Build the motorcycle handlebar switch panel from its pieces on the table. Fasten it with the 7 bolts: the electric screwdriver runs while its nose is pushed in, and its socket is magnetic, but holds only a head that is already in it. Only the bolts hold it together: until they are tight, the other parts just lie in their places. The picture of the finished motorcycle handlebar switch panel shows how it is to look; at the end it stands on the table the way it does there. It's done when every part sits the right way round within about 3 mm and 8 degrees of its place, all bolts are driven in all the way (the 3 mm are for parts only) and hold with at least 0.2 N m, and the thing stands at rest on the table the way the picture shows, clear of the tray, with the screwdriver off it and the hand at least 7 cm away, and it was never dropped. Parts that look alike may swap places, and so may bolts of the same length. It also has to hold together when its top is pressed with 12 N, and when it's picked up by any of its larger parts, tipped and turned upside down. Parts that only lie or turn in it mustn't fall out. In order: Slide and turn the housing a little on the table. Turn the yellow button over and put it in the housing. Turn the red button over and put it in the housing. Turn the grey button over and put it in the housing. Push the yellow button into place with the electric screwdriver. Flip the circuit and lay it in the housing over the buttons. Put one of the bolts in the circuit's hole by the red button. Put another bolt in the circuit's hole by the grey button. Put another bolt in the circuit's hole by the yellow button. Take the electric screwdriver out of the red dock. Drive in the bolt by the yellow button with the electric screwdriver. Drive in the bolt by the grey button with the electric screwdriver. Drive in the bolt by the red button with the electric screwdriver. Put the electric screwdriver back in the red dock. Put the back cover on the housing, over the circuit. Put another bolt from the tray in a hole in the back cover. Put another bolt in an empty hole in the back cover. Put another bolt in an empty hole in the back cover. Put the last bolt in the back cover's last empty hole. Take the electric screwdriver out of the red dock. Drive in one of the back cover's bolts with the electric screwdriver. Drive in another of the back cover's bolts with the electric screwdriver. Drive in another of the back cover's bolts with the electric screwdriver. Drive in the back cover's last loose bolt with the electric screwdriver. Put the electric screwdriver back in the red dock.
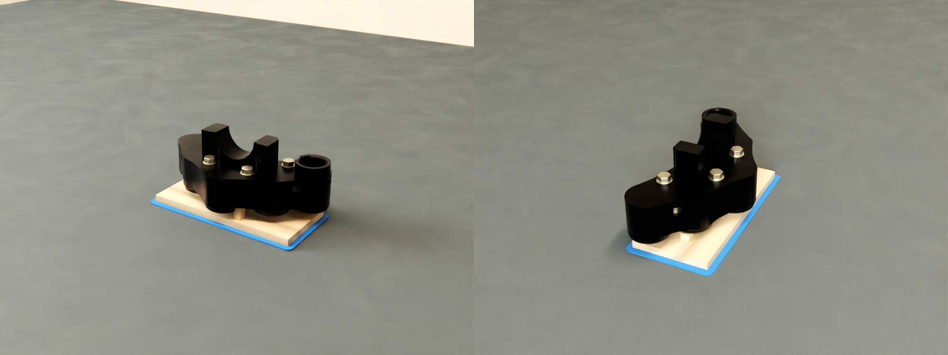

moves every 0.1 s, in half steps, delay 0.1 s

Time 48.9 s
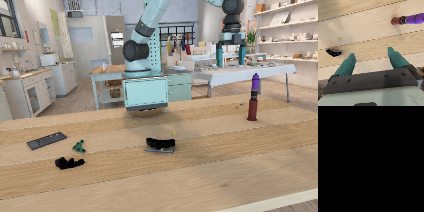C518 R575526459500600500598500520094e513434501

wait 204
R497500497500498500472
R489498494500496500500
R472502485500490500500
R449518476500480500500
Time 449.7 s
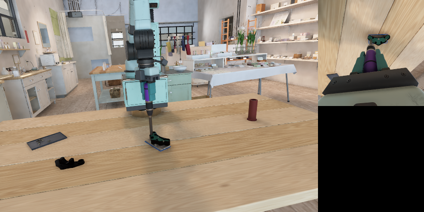C518 R485554438501600501572500430030e479429485

R497508499
R500508500
hold
hold
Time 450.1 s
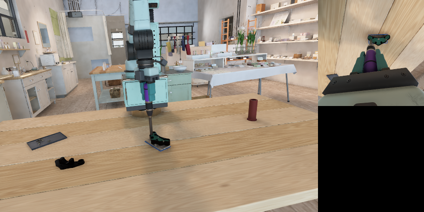C518 R485554438501600501572500430030e479429485

R500508500
hold
hold
hold
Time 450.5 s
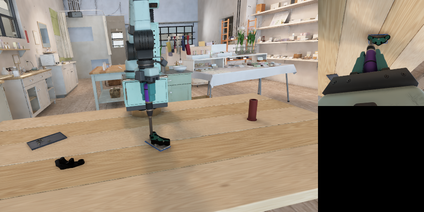C518 R485554438501600501572500430030e479429485

hold
R498508501
hold
hold
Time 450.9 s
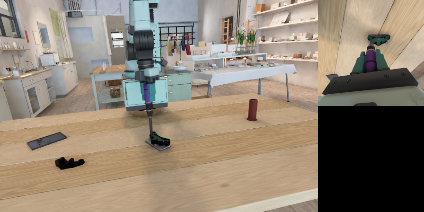C518 R484555438501600501572500430030e479429484

R500506500
hold
hold
hold
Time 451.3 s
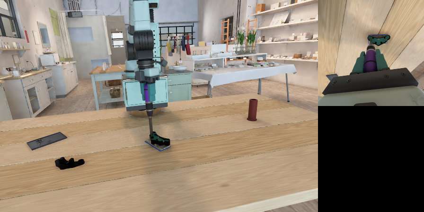C518 R485554438501600501572500430030e479429484

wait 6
R500502500498496501500
R500498500498492501500
R500496500
R500496500
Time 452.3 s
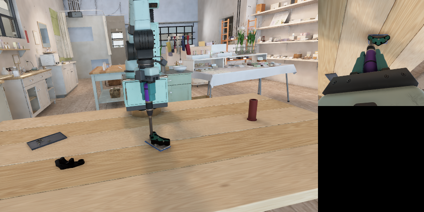C518 R485554438501600501574500433030e479428485

R499496498
R499492498501498502500
R499488498
R499486498
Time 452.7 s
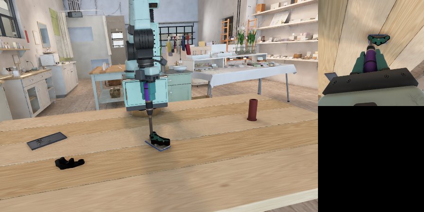C518 R485552438501600501575500433030e479428486

hold
hold
hold
hold
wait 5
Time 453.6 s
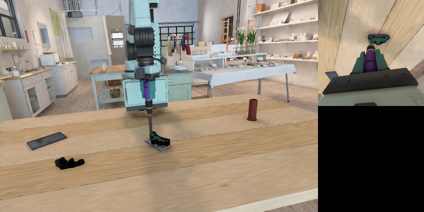C518 R485552438500600501575500433030e479428486

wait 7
R500496500
R500484500
R501470502
R508454503
R521446509
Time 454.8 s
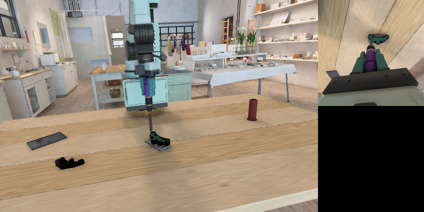C518 R485547438500600501575500433030e478425490

R551450518
R579464530500502500500
R597472536
R597474536
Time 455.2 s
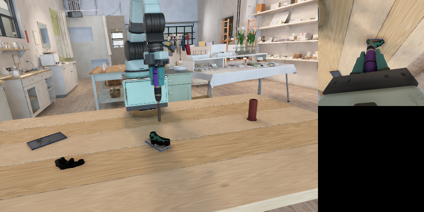C518 R499538443500600501574500433030e482422498

R597474536
R597474536
R599474535
R600474532499502498500
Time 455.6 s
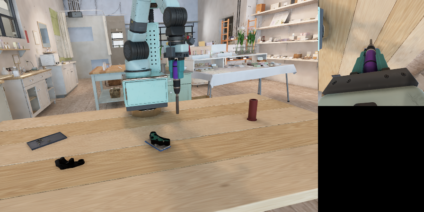C518 R520533450500600501574500433030e488421503

R601478536
R596482538
R596484538
R600484537
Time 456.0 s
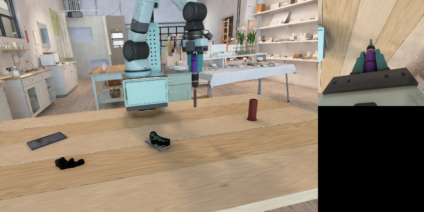C518 R543529459500600500573500432030e495423506

R599486535
R601488536500502500500
R601488534
R603488533
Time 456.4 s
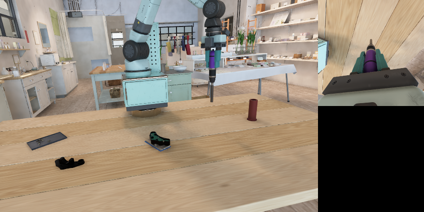C518 R562527465500600501573500431030e505427507

R603490533
R601494536
R602498538
R604498537499502498500
